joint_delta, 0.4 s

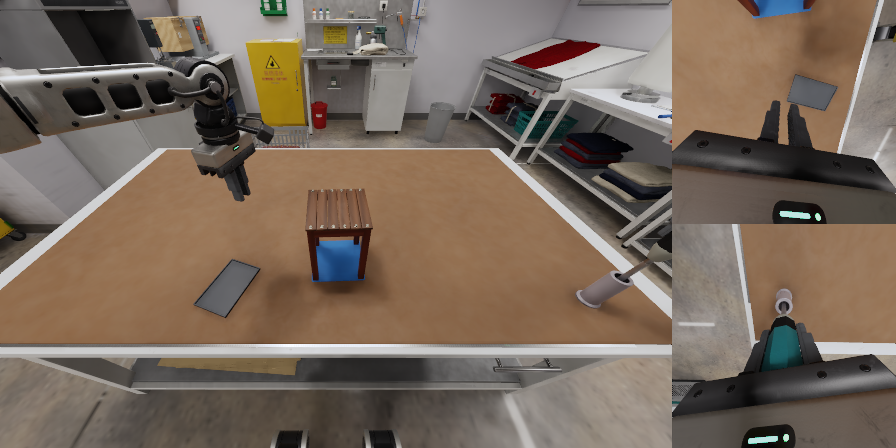R joints 101 76 -98 54 -90 93 -127, 396 -637 229, 0 -1 -100, 97 25 0, 34. L joints 103 36 -103 79 -79 87 -66, 524 207 239, 0 0 -100, -96 29 0, 13. Torso joints 416. Base. Head 0 44. Camera 122 0 533, 72 0 -70, 0 -100 0

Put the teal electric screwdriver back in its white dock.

R419504488507538413503467 L500501500501500500500500 B500500500
